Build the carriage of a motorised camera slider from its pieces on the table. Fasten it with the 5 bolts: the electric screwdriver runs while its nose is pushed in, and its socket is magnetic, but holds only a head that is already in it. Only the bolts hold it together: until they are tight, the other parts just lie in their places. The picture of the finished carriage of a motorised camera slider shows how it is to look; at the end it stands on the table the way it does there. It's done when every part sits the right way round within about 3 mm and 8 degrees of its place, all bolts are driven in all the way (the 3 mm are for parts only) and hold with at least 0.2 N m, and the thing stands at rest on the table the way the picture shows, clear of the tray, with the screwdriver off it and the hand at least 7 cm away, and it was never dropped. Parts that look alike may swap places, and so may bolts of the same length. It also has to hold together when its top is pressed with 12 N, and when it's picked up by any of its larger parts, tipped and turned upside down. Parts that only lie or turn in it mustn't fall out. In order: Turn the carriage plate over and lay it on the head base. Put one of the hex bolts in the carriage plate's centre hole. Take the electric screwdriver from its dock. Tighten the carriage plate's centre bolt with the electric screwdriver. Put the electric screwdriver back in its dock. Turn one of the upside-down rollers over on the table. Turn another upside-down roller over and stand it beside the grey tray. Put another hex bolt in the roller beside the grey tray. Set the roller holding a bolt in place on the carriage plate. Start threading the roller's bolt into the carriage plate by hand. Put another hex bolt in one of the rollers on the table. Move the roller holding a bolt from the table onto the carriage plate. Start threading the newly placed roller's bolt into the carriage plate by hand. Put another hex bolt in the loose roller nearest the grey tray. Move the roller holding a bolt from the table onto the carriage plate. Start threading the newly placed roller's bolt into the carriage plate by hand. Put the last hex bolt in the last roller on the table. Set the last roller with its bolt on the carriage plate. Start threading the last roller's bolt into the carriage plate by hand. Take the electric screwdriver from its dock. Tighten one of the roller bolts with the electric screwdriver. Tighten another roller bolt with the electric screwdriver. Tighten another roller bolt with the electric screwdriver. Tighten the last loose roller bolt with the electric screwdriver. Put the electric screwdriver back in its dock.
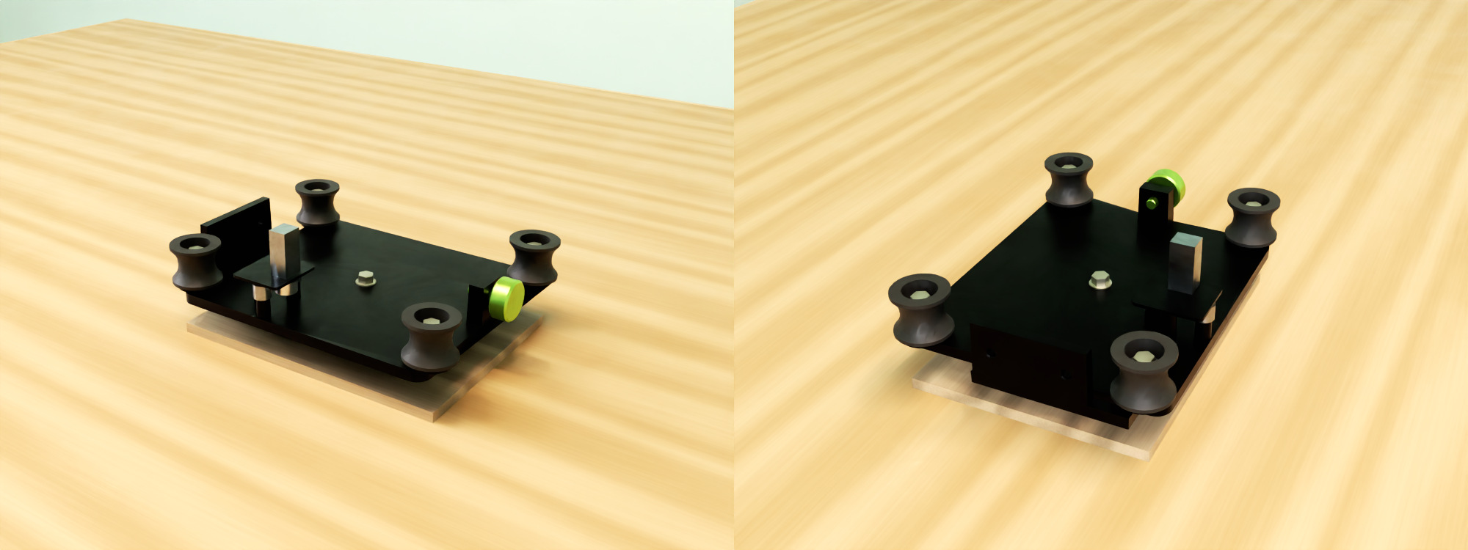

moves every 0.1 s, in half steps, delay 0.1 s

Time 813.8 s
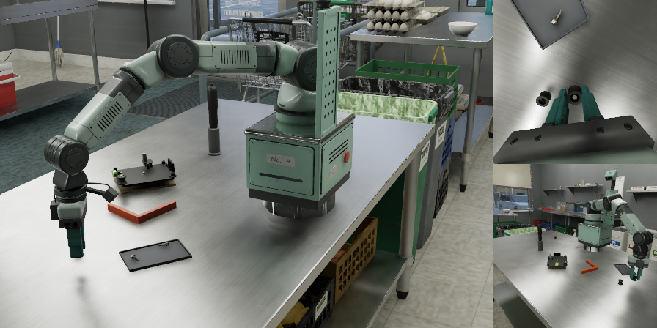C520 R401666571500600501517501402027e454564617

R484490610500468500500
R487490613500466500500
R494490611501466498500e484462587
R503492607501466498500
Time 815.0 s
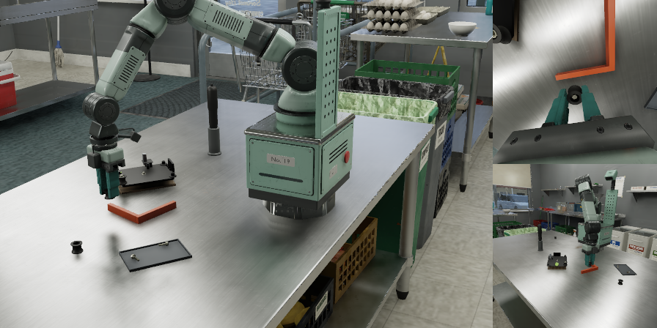C520 R408661638500600500580500440027e454539667

R543492607501464498500
R550492605500466500500
R559494601500466500500
R567494591500466500500
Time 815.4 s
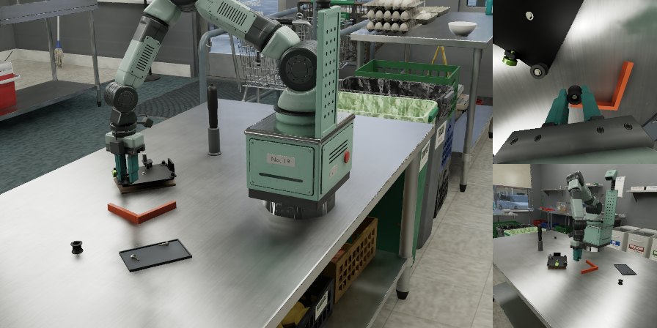C520 R418659660500600500592500462027e462534683

R575492585501466498500e547472564
R580490582500468500500
R578490574500470500500
R568494564500474500500
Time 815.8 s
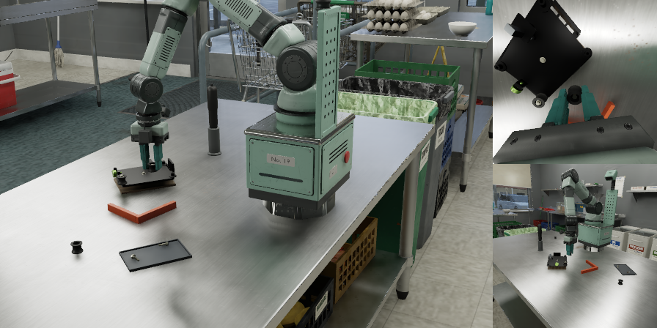C520 R433658677500600500599500485027e472527695

R542506540501484498500
R523518521501492498500
R508516507
hold
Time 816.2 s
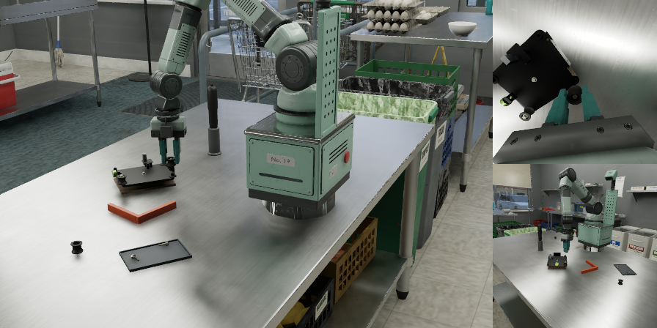C520 R441659685501600500600499495027e474528698

hold
hold
hold
hold
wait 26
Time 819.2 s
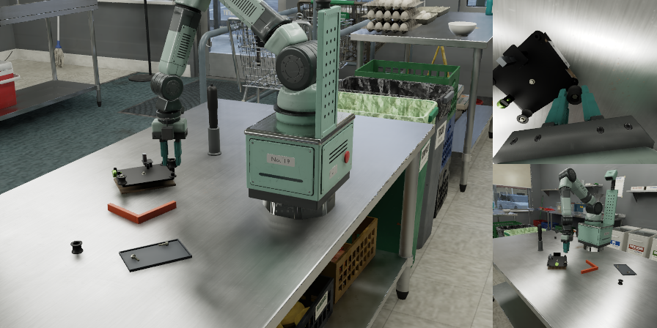C520 R441660685501600500600499495027e474528698

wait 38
R499502502
R498510508
R498518512
R499520510
R499516504
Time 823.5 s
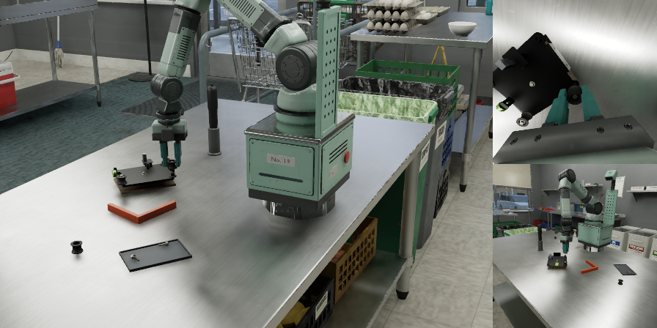C520 R441662686501600500600499495027e473530699

R499512502
R500510500
R500508500
R500506500
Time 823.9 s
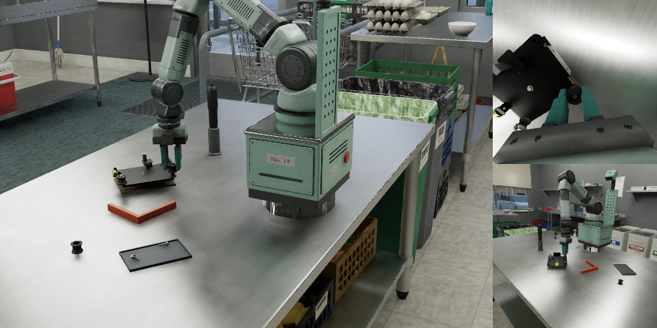C520 R441665687501600500600499495027e471531699

R500506500
R501506498
R500506500
R500506500
